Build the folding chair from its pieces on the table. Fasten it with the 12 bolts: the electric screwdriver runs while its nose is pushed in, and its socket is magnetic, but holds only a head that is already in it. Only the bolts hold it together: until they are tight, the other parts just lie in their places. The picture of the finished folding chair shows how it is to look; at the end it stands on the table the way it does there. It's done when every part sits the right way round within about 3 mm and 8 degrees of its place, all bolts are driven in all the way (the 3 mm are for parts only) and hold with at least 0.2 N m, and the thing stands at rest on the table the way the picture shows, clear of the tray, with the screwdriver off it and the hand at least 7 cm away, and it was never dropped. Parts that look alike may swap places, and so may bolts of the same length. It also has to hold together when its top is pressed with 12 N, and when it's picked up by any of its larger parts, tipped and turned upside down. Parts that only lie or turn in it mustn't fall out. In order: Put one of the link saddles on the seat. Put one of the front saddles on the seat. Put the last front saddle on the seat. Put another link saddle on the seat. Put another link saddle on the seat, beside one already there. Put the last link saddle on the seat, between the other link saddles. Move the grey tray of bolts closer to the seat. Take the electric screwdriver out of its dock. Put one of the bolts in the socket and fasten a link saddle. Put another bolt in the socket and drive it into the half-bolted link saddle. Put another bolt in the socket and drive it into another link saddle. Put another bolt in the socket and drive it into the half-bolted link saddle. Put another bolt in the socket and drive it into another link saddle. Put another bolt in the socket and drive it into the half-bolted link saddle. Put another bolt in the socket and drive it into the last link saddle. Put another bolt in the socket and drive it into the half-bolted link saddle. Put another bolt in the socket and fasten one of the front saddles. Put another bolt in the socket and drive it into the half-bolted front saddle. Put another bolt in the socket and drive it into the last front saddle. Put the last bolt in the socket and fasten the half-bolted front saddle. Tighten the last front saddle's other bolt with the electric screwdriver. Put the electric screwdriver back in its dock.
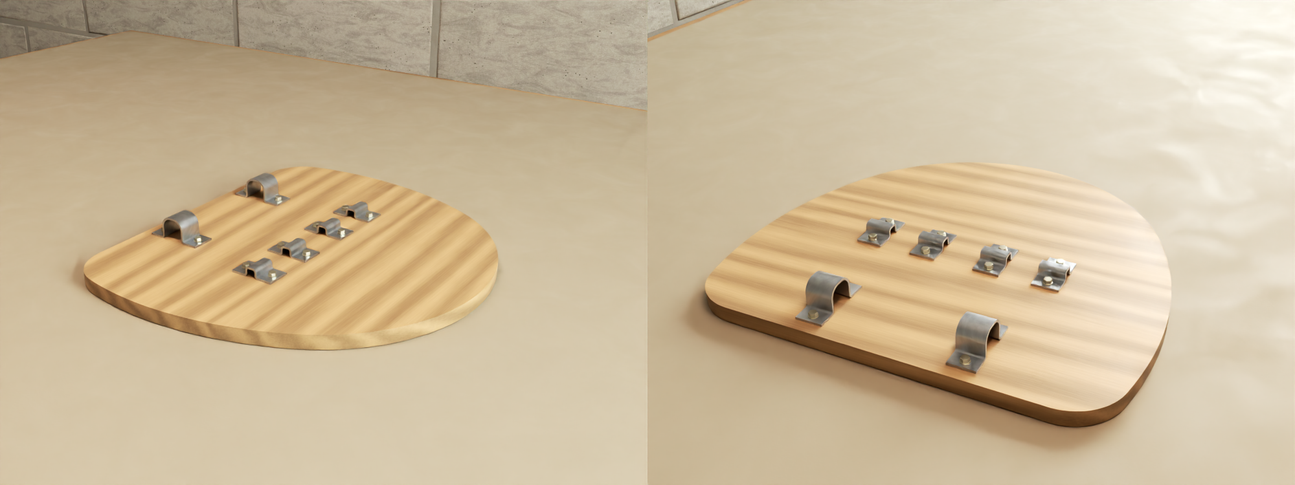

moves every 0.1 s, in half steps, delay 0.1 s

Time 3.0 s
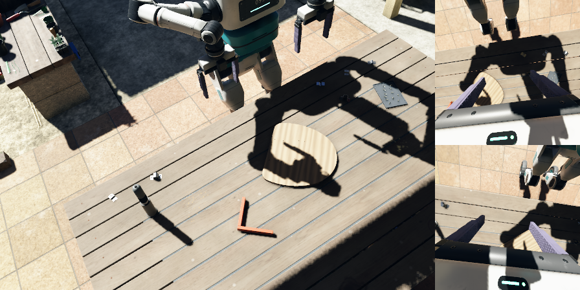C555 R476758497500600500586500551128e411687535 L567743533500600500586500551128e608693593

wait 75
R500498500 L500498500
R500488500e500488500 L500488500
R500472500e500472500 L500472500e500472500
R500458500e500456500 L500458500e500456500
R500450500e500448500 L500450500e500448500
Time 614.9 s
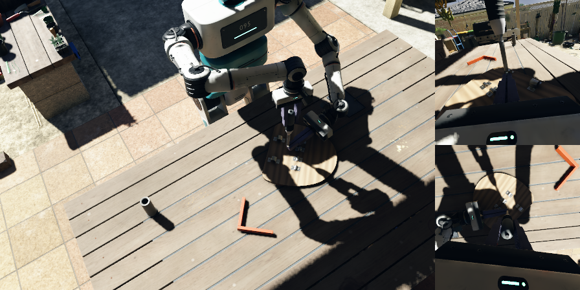C555 R539768456500600500404500473031e464698449 L538811457417524450449500586002e590773563

R502512500
R502514500
R502508500500496500500
R502504502500464498500
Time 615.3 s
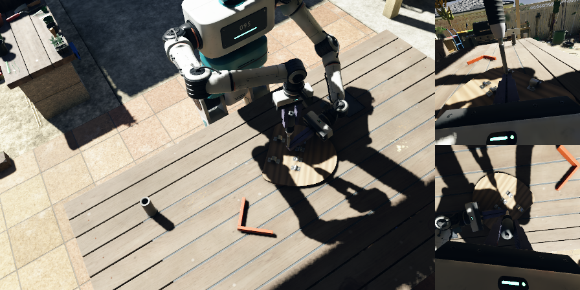C555 R539770456499600500404500473031e465699449 L538811457417525450449500586002e590773563

R503502504500426498500
R501502504500406500500
R501502504500404500500
R499502504500404500500
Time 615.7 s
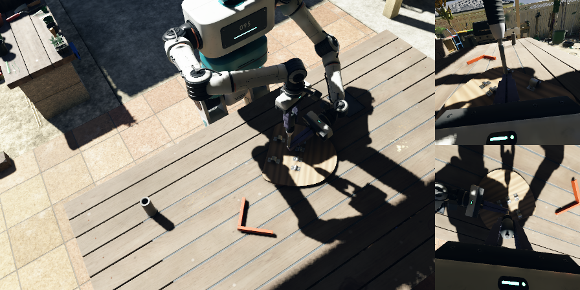C555 R540770456500600500432500426031e465701449 L538812457417525451449500586002e590773563

R499502504500404500500e500504500
R499504504500402502500
R499504504500402502500
R497504505500404502500
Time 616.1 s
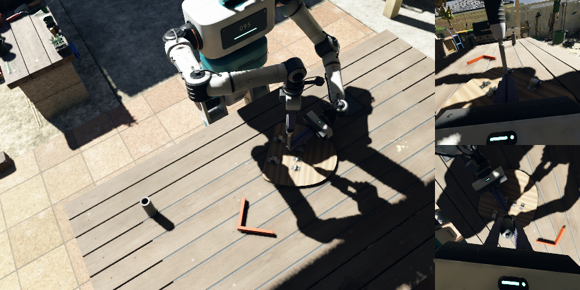C555 R540770457501600500499500400031e465702449 L538811457417525450449500586002e591774563

R494504503500408502500
R494504501500440502500
R496504501500478502500
hold
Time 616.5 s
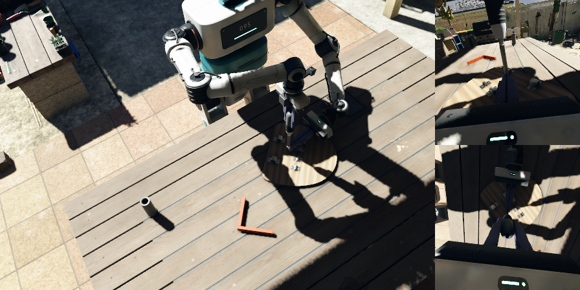C555 R539770458501600500551500414031e464704448 L538811457417525450449500586002e591774563

hold
hold
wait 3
R498504500500506502500
R498504498500538500500
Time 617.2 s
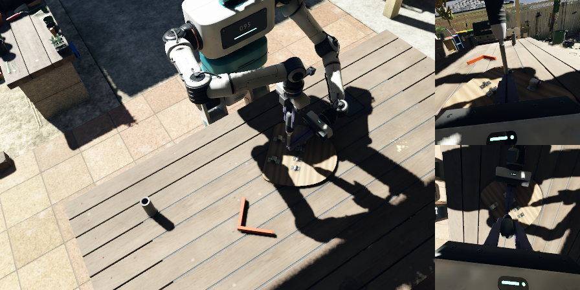C555 R539770458501600500551500414031e465704448 L538811457417525451449500586002e591774563

R498504498500576500500
R500504498500594502500
R500504498500598502500
R500502498500600500500e498488500
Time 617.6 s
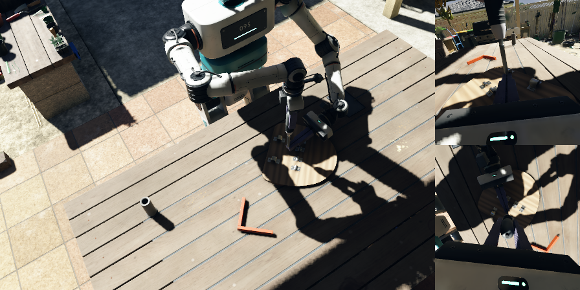C555 R540770457500600500499500400031e465703449 L538811457417525451449500586002e591774563

R497502496502600500500
R497502496500600500500
R498504498500600500500
R498504498500600500500
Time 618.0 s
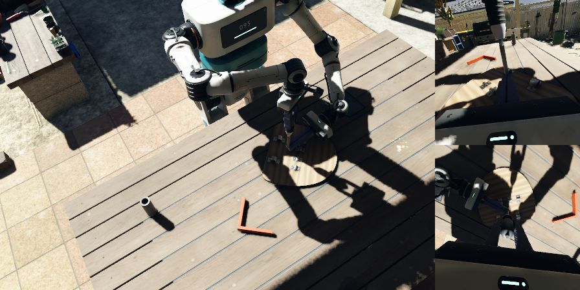C555 R539770456500600500432500427031e465701449 L538811457417525450449500586001e590773562

R498502498500594500500
R498502498500562500500
hold
R500502500500506500500
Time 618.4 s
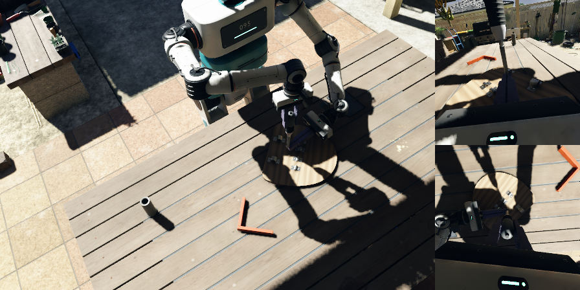C555 R539770456500600500404500472031e464700449 L538811457417525450449500586001e590773562

hold
hold
hold
hold
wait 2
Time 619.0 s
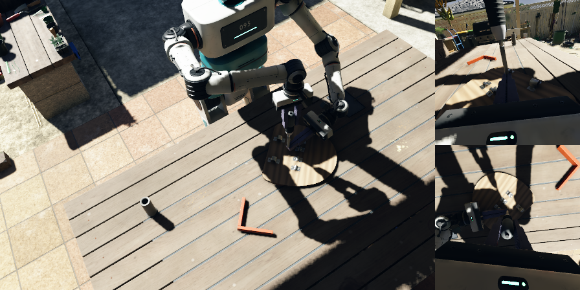C555 R539770456500600500404500474031e464700449 L538811457417525450449500586001e590773562

hold
hold
hold
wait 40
R500502500500492500500
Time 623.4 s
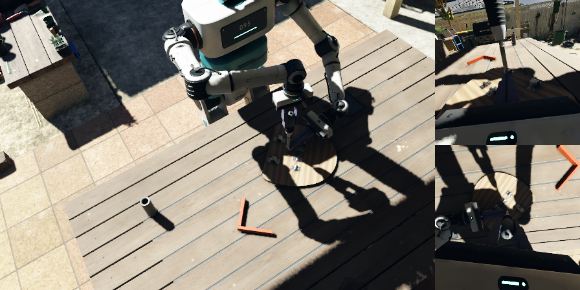C555 R539770456500600500404500474031e464700449 L538811457417525450449500586001e590773562

R502502502500458500500e500498502
R503502504500424500500
R503500504500406500500
R503500504500402498500
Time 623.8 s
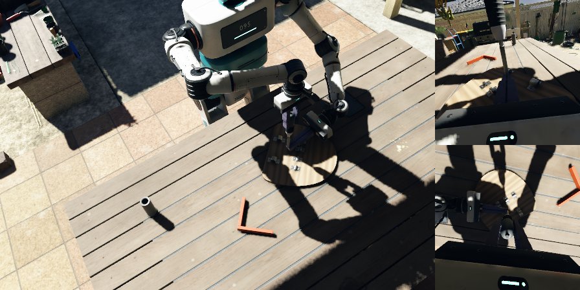C555 R539771456499600500421500439031e465700449 L538811457417525450449500586001e590774563

R503500504500404498500
R501500504500404500500
R501502504502404500500
R501502504502402500500
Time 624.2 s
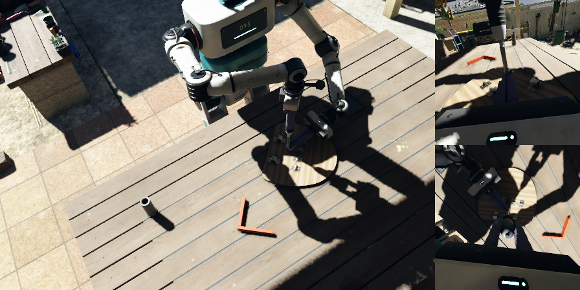C555 R540770457500600499482499402031e465702449 L538811457417525450449500586002e591773563

R501502504502402500500
R501500504502410500500
R500500502502444500500
R500502502502480498500
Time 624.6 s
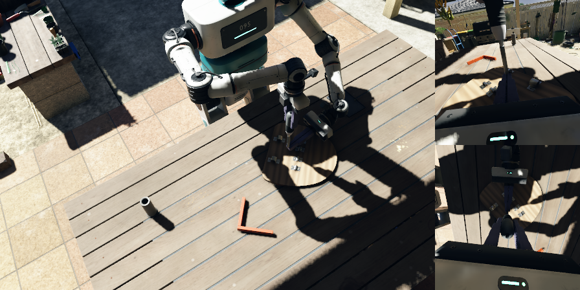C555 R540770458500600500548500412031e465704449 L538811457417525450449500586001e591773563

R500502502
hold
hold
hold
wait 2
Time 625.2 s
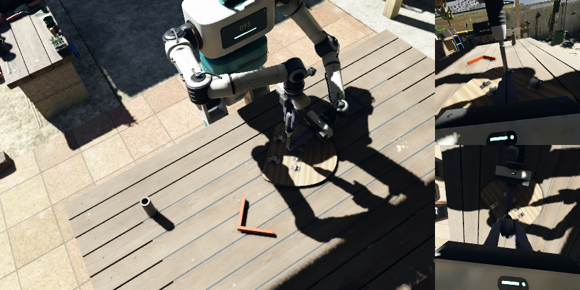C555 R539771458500600500551500414031e465705448 L538811457417525450449500586001e591773563

hold
hold
hold
hold
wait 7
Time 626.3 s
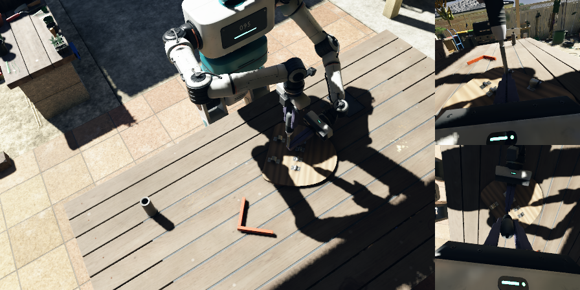C555 R539770458500600500551500414031e465705448 L538811457417525450449500586001e591773563

hold
hold
hold
hold
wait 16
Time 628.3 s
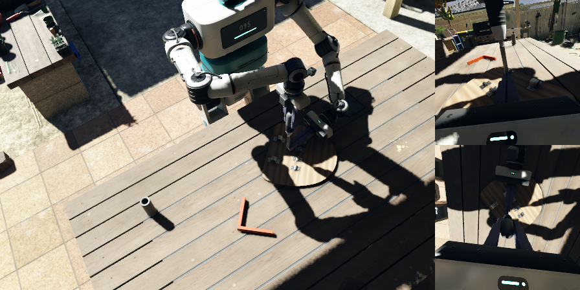C555 R539771458500600500551500414031e465705448 L538811457417525450449500586001e591773563

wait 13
L500498500500500500514
R500500500 L500498500500500500508
R500498500 L504496501
L518490509
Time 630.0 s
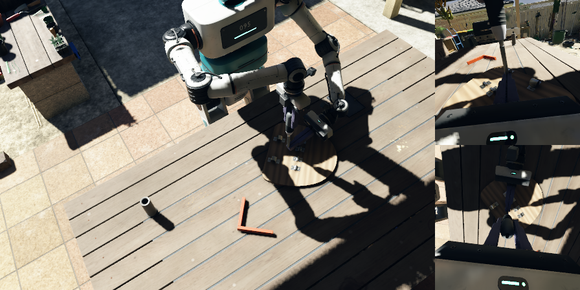C555 R539770458500600500551500414031e465705448 L538811457417525451449500586009e591773563

L536482520
L550472528
R496498499 L550462528
R478498492 L536462522
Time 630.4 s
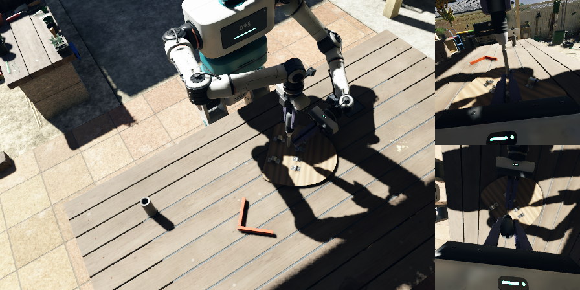C555 R540771458501600501551500414031e465705448 L545807461417525450449500586008e595771567

R456498483 L523470516
R437496477 L510484508
R428498474e431494486 L503496504
R433510475500500502500
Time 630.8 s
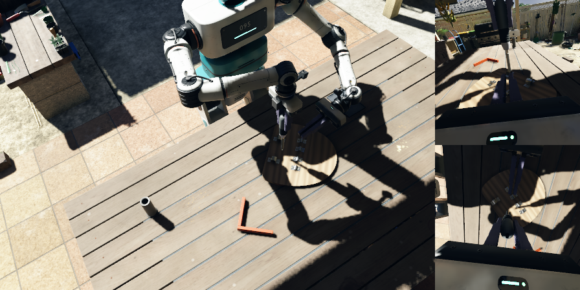C555 R531771455501600500551500414031e456705446 L551800464417525450449500586008e599768571

R444522481
R470530489
R493530495
R502522498 L500500500
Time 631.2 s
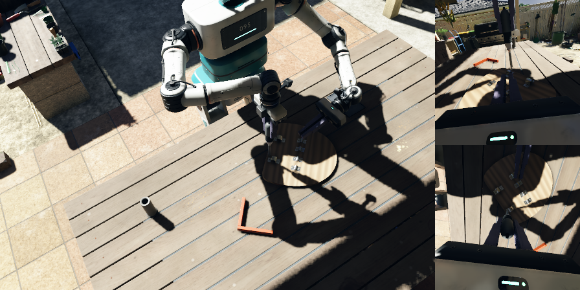C555 R519775451501600501551500414031e444707444 L551800464417525450449500586008e599768571

R502512498
hold
hold
hold
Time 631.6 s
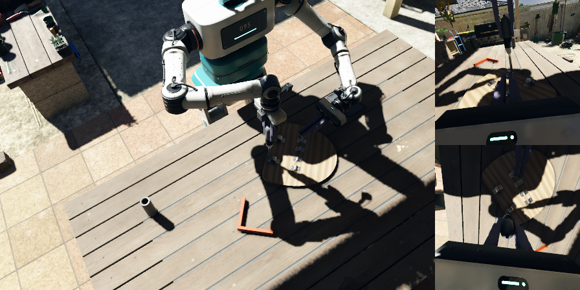C555 R520779450500600501551500414031e445708444 L551801464417525451449500586008e599768571

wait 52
R500500502 L512504510506496489500
R503504504 L528508521516492475505
R503504504 L547510536528488461500
R500504502 L562512550536484451503
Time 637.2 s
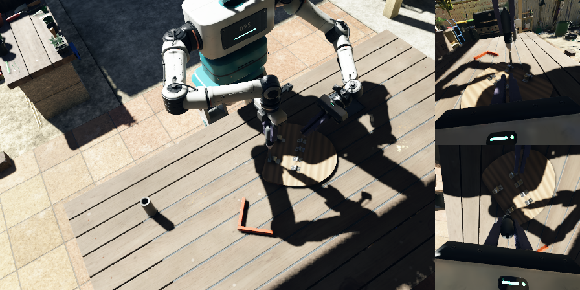C555 R520779451500600501551500414031e445709444 L555802467423539450445500584008e603765574

R496502501 L569510559541480446500
R494500499 L572510561543480446500
R493500497 L575510560548478447500
R495500497 L577512560550476451500
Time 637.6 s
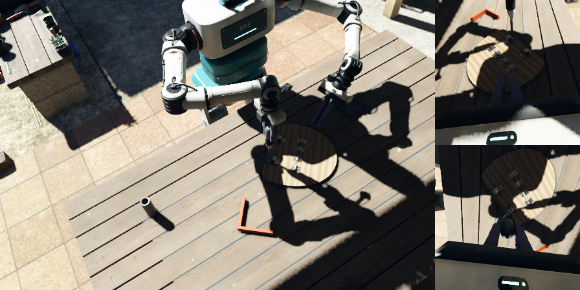C555 R520780450501600500551500414031e444709444 L570804480454579459434500575011e614747581

R497502496 L578510561551464456500
R501500496 L573508566552452462503
R506498497 L568504565548436471500
R506498499 L561502560540424483500
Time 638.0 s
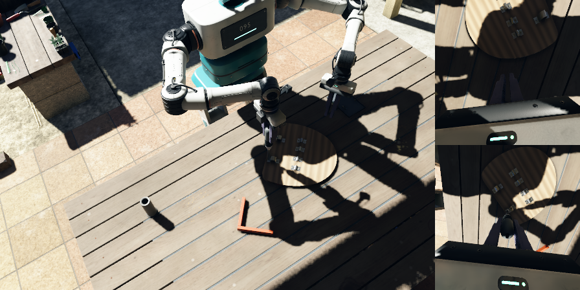C555 R519780450500600501551501414031e444709444 L587806493490598485414500551011e616739576

R505498503 L552502554531414493500
R505498505 L543500547524406498500
R501498504 L540500542518404501500
R497498505 L539502538513402502500
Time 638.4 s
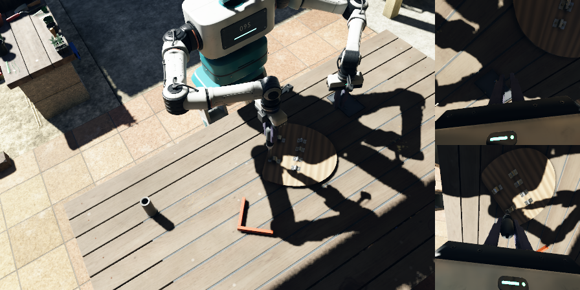C555 R520780450500600500551500414031e445709444 L599806505498600505403499478014e617738576

R496500503 L539504536511402504500e503490530
R496498499 L539504536509404506500
L536504534508404509505
R497498496 L534504533506402509503
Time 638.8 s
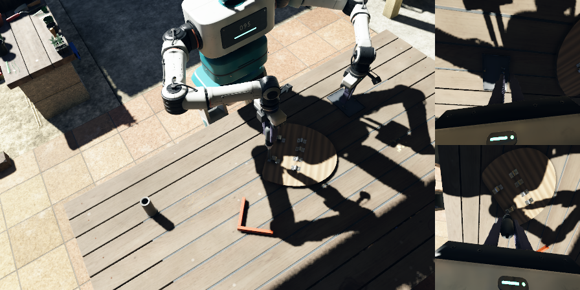C555 R519780450500600501551500414031e445709444 L606807512490599507436499423014e617736581

L536504532506402509500
R502496498 L536506532504404510500
L536514530500410510500
R504498499 L531524527497422509500
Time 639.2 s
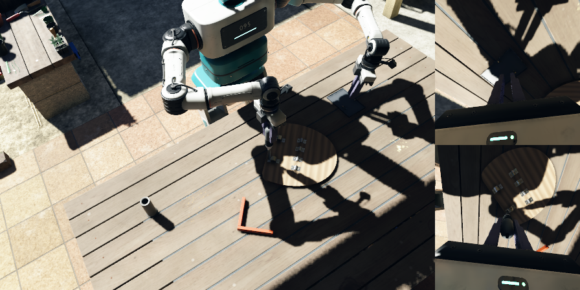C555 R519780450500600501551500414031e444709444 L614808519480598499504500400017e617734592

R502498502 L521532515499450506500
R503498504 L509536503500480502500
R501498504 L502526498
R498498502 L500510500
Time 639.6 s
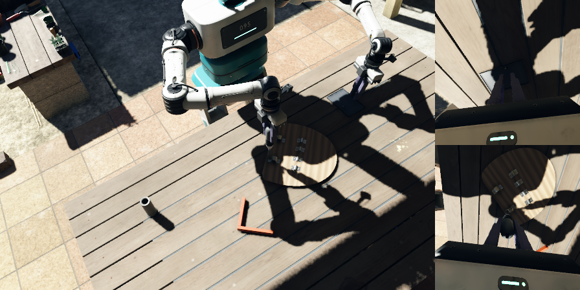C555 R520780450500600501551500414031e445709444 L618815521477597492534500406017e616734599

R496498501
R496498499 L498500500
hold
R498498498 L500500500
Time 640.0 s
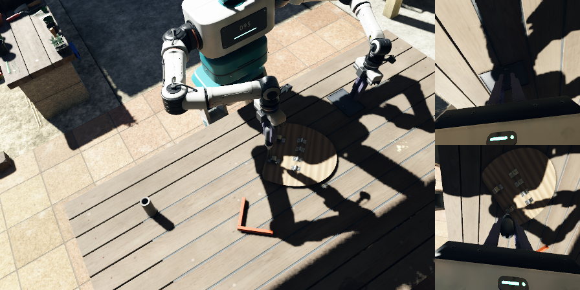C555 R519780450500600501551500414031e444709444 L618815521478597492534500406017e616734599

R500498498
R502498498
hold
hold
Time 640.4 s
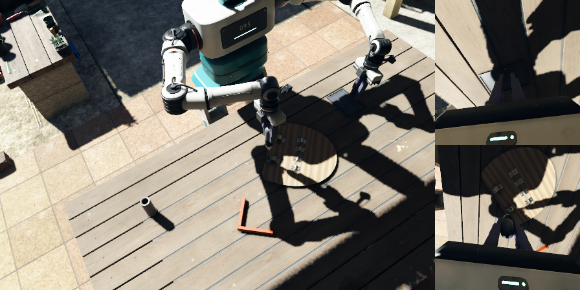C555 R519780450500600501551500414031e444709444 L618815521478597492534500406017e616734599

R500500500
hold
R500500502
hold
hold
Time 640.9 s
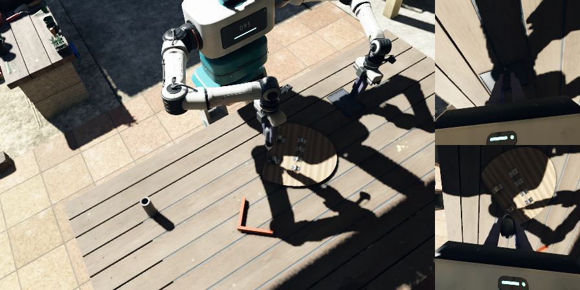C555 R519780450500600501551500414031e445709444 L618815521478597492534500406017e616734598

hold
hold
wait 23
L500504502497500509500
R498498498 L500508502493498519500
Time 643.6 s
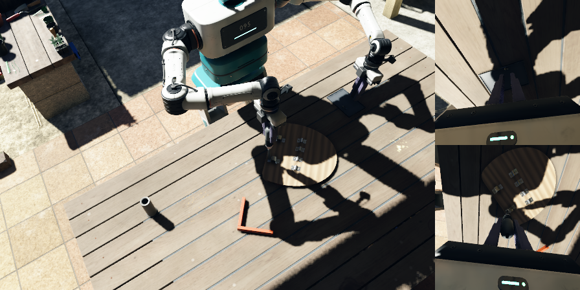C555 R519780450500600501551500414031e445709444 L618815521477597492534500406017e616734598

R496500499 L502512502488498526500
R498502500 L504514501487498531500
R500502500 L504512501490498526500
R504500497 L502512500495498515500
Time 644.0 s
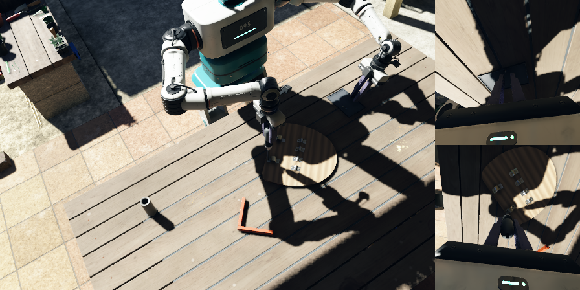C555 R519781450500600501551500414031e444709443 L619818522458589484535500406017e616736598

L502512500497498507500
R504500499 L502514502
R503500504 L500510502
L500504500500500500497
